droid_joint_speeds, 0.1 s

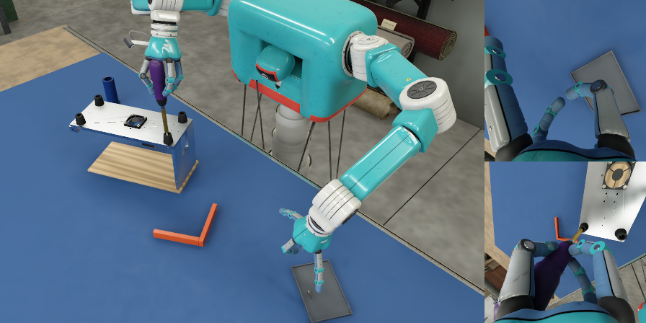R joints 105 28 -57 74 -96 92 83, 541 11 318, 33 21 -92, -92 27 -27, 23, tips 0 -22 121, 16 0 118, 0 14 118, -20 0 120. L joints 90 77 -105 73 -49 67 159, 520 446 87, 2 -31 -95, -93 34 -13, 7, tips 0 10 112, 96 0 108, 0 -10 111, -96 0 109. Torso joints 349. Base. Camera 1054 800 910, -53 -53 -66, -71 70 1

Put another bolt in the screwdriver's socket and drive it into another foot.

[0.02, -0.02, 0.00, -0.04, 0.00, 0.01, -0.01, 0.93, 0.000, 0.000, 0.000, 0.000, 0.000, -0.010, 0.000, 0.000, -0.010, 0.000, 0.000, 0.000, -0.01, -0.26, -0.18, -0.38, -0.45, 0.01, -0.06, 0.95, 0.000, 0.000, 0.000, 0.000, 0.000, 0.000, 0.000, 0.000, 0.000, 0.000, 0.000, 0.000, -0.004, 0.000, 0.000, 0.00]
